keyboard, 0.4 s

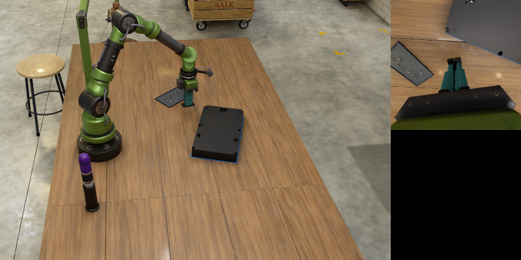R 0 1060 1574, 0 100 0, 37 0 -93, 7. Camera 1902, 2 61 79, 100 -3 0

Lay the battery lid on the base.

> d38 r3 s72 e21 x2
